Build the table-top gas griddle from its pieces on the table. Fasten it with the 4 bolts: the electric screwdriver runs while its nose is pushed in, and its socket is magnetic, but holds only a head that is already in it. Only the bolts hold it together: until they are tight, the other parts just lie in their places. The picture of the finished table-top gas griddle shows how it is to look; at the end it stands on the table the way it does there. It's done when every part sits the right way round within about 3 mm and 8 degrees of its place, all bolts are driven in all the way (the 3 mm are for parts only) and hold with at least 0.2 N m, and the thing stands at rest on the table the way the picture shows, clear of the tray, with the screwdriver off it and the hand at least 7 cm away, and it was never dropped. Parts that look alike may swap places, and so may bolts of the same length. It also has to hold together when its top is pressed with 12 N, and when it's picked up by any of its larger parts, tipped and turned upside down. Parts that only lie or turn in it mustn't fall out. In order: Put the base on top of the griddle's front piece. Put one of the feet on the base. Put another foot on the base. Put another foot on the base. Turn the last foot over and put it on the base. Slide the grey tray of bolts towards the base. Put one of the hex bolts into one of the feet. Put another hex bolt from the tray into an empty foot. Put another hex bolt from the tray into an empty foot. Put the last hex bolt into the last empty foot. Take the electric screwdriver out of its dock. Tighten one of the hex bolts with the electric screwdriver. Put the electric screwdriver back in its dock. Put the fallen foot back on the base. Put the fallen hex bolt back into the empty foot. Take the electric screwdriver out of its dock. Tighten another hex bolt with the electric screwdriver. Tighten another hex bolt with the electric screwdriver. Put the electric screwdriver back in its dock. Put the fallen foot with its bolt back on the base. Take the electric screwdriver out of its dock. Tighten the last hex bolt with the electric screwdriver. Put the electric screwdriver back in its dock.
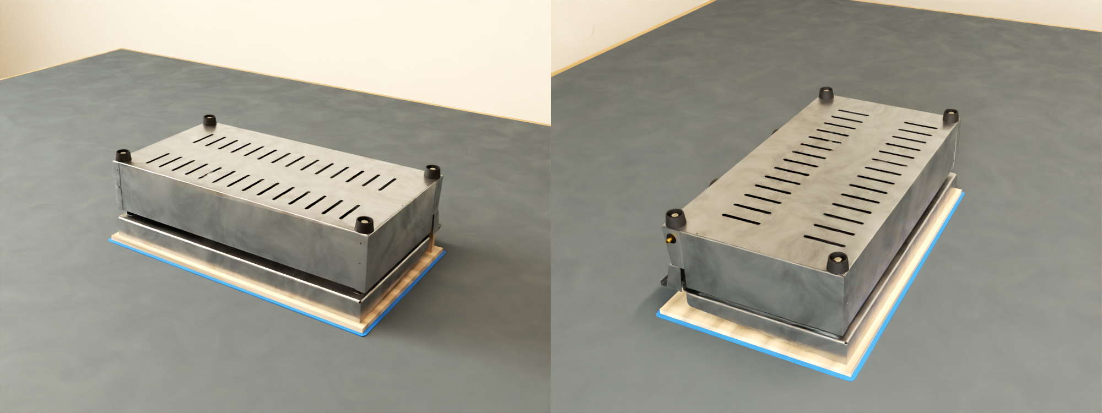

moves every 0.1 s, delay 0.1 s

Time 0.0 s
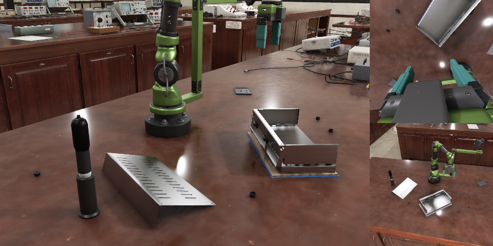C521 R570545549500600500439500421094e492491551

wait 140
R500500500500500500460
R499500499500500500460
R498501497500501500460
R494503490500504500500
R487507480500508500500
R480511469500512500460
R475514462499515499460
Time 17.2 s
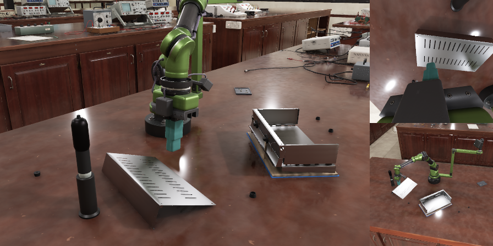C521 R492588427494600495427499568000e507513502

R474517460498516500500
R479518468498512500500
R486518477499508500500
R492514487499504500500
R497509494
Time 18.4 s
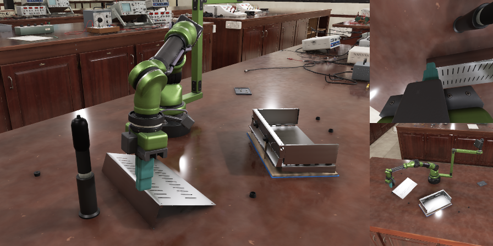C521 R480599410493600495444500583000e501528487

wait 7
R500501500
R500505500
R500512500
R500518500
R499522500
R500521501
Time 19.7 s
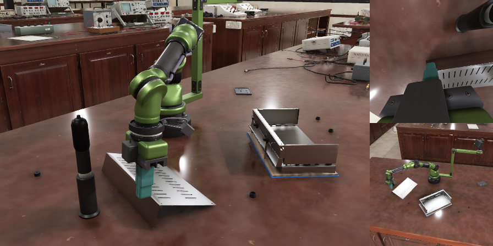C521 R480606409493600495444500583000e502530486

R501519501
R506513503500499500500
R511507505500497500500
R517502508500495500500
R522500510500493500500
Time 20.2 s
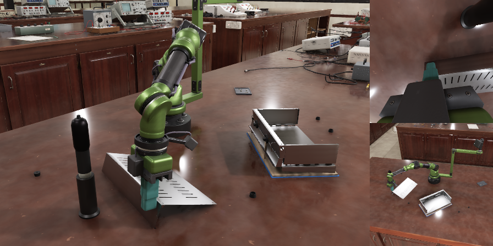C521 R484612412493600495441500581000e504530487

R525500511500491500500
R525500512500490500500
R524500514500490500500
R524500515500491500500
R524501515500491500500
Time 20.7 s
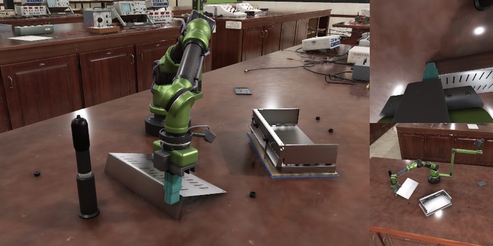C521 R497612419494600493428500570000e511524493

R523500515500490500500
R522499516500490500500
R521500518501490500500
R520501519501490500500
R520501519500490500500
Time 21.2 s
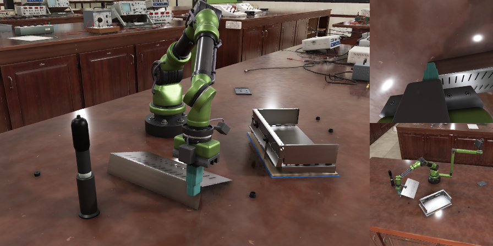C521 R508612428495600493417500555000e515518500

R519500519500491500500
R518500520500491500500
R517500519501491500500
R515501517501492500500
R511500512500495500500
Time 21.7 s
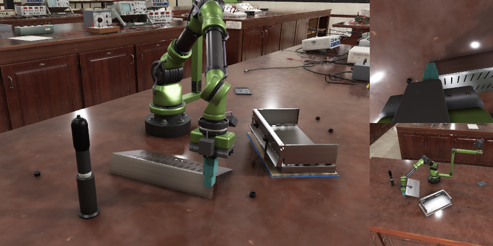C521 R517612437496600492409500541000e517513508

R506500507500497500500
hold
hold
R500500500
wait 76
R500500499
R499498498
R498493496
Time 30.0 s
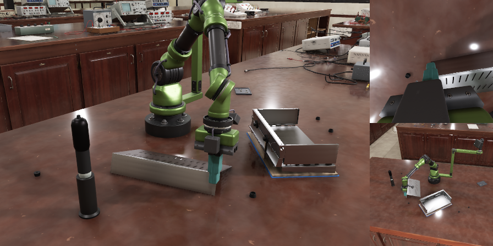C521 R519612439497600492408500538000e517512509

R498485495
R498475495
R500468497499502500514
R502465498498506500500
R504466499496510500500
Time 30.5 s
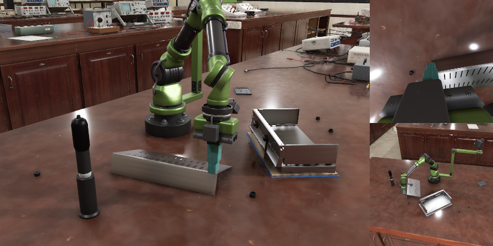C521 R519600437497600491408501540000e515508513

R505469499494514500500
R506471500493516500500
R506474500493517501500
R506477500493518501500e510497516
R505480500493518502500
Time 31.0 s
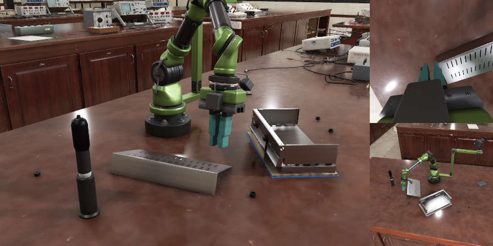C521 R521584437492598481423506563014e517504522

R505483500493518502500
R505486500493518502500
R506489500493518503500
R506492500493517504500
R505494501494517504500
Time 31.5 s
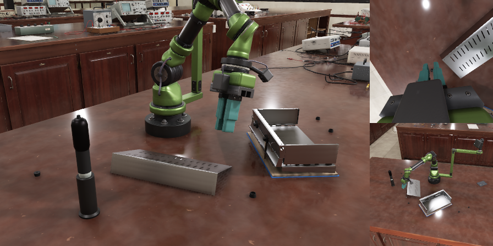C521 R524576437480594473447513584014e524505528

R504497501494518504500
R504500501494518504500
R504504501495518505500
R505506501495518506500
R505509502495517506500
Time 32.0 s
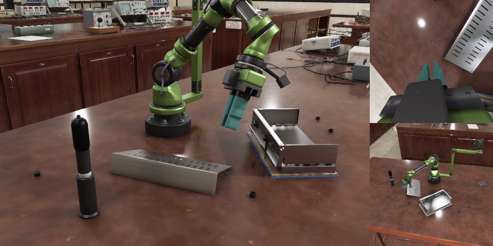C521 R526576437464589472476520595014e535513529

R504512502495517506500
R504515502496518506500
R505518503496518506500
R505520503497517506500
R505523503497517507500
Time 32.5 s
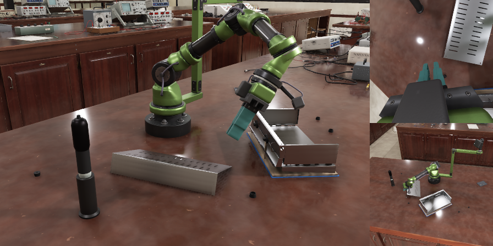C521 R529584439446582480505527596014e545527525

R504526503497518507500
R504529503498517507500
R504531503499516506500
R502531503499513505500
R499528502499508503500
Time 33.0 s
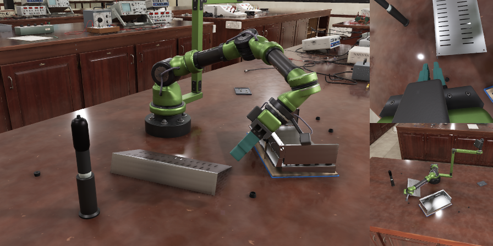C521 R531599440433574496531533589014e550545516

R498522502500504502500
R498512500500502501500
R499505500
hold
hold
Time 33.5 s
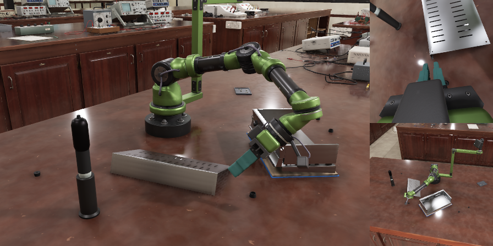C521 R530606441430572500535534587014e550549514

hold
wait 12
R500501500
R499501500
R497503500
R494505500
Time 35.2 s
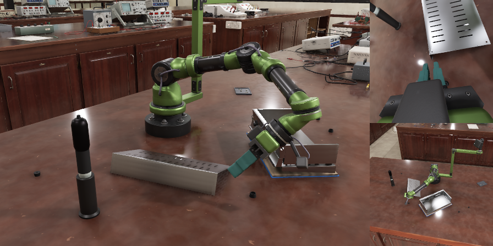C521 R530607441430572500535534587014e550549514

R491508500
R489511500
R488512500
R487513501500501500500
R487512501
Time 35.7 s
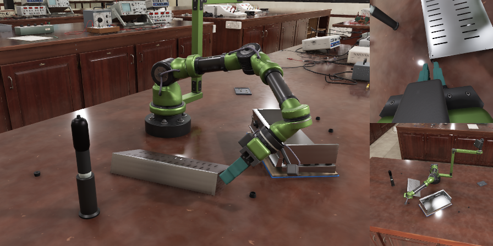C521 R524613441430572500535534587014e551550515

R488510501
R490506501
R493504502
R495502501
hold
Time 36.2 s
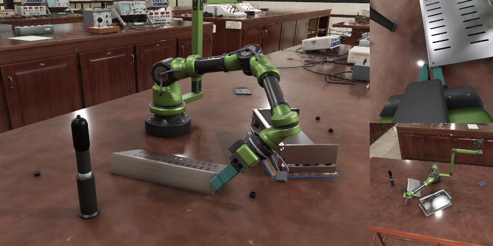C521 R519616442430572501536534587014e551550515

R499500500
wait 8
R500500500500500500486
hold
hold
hold
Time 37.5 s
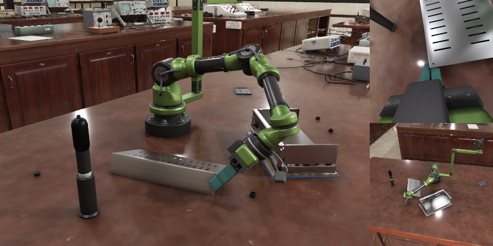C521 R519616442430572500536534587000e551550515

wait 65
R500500500500500499500
R500499500
R500495500500500498500
R500486500501500496500
R502478501502499495500
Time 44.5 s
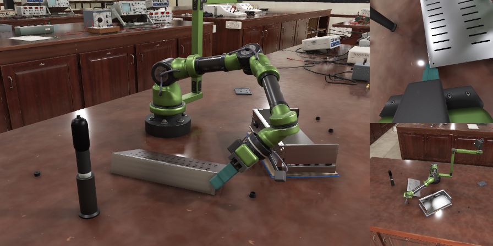C521 R519615442432573500536533587000e550548515

R507472503502497496500
R515470507502493498500
R525472510502488500500
R532477513501484501500
R535479516500483501500
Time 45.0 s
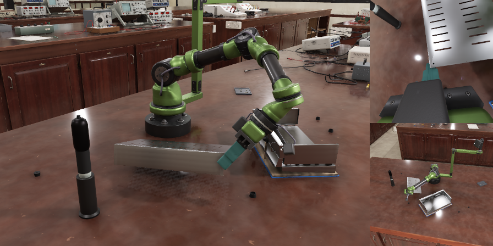C521 R527601445436577493525529592000e551537525

R536480519500482501500
R536481521501482501500
R537483523501482501500
R536484524500481501500
R535485525500481501500
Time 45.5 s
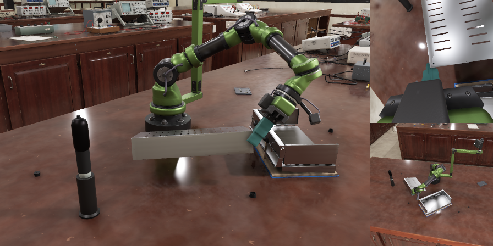C521 R547591456442577472493529595000e551528544

R534485526500481501500
R533486527501482501500
R531488529501482501500
R530489530500481501500
R529489531500481501500
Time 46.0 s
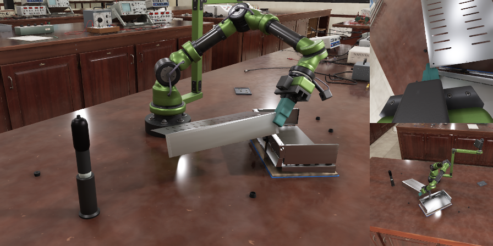C521 R564584471455577454460529587000e546520560

R527490533500482501500e481482521
R525492534500482501500e476478513
R525494535500481501500e475478509
R524494536500481501500e476480506
R523495537500481501500e476480502
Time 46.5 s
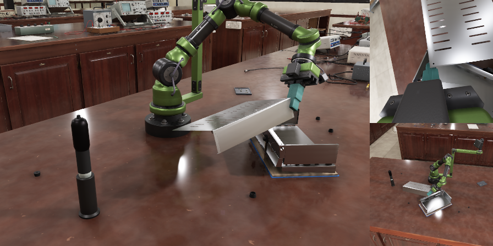C521 R579579489474577441432529568000e533510568

R521496538500481501500e476481497
R519496539500481500500
R517497540500482500500
R516499540500481501500
R514500540500481501500
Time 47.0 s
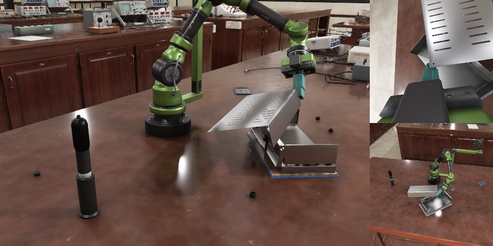C521 R589578510496577436413529540000e522501566

R512501541500481500500e485491492
R510502542500481500500e487492492
R509504541499482501500e490494494
R507507538499483501500e494497495
R505509532500486500500
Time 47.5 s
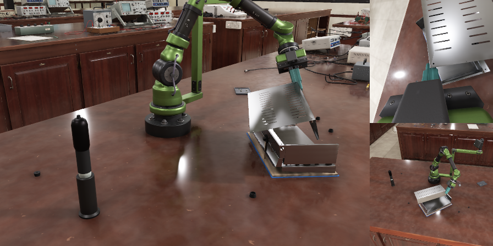C521 R595579532518577438405529508000e516498562

R503512521500491500500e502500497
R502513511499495501500
R500510503e506502496
R500504501
R500501499
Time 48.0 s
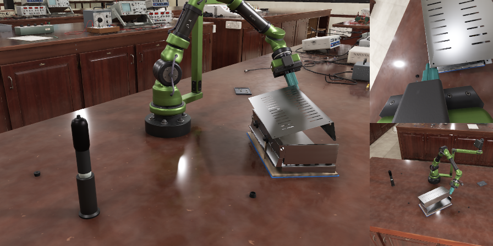C521 R596585540525577441404529496000e517498561

R500500500499500500500
hold
hold
hold
R500499500498500500500
hold
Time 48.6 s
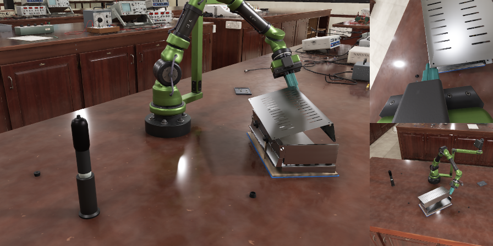C521 R596585540526577441404529496000e517498561

hold
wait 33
R500500500
R501502500e503501496
R503505501498500500500
R504507502498501500500
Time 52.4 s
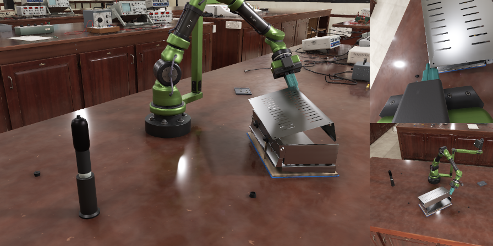C521 R596586540526576440404529496000e519499560

R505509504497501500500
R505510504497501500500
R503510504497501500500
R502508504497500500500
R500505503
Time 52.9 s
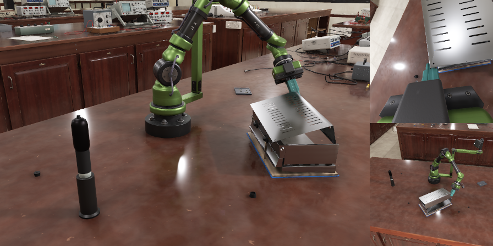C521 R598591542525574437404529496000e524502563

R499504502498499500500
hold
hold
R500501500
R500502500
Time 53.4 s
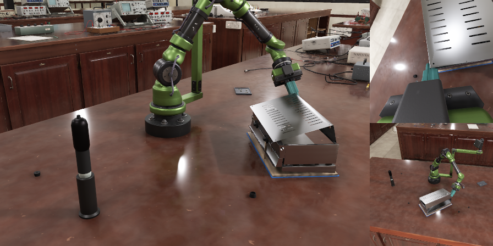C521 R598592543525573436404529495000e524502564

R500502500
R500502500
hold
hold
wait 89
R499500500e501500495
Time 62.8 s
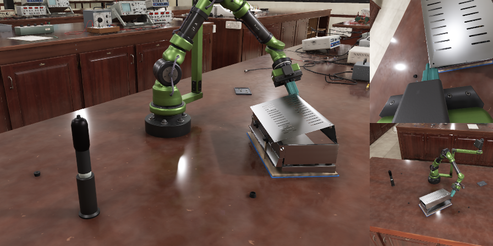C521 R598592543526573436405529495000e524502564

R499498500499500500500
R500497500
R502498500e501500495
R502499500
R502499501
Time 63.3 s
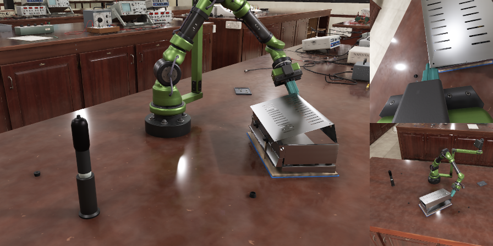C521 R599592543526573436405530495000e525502561

R502499502
R502499501499499501500
hold
hold
hold
hold
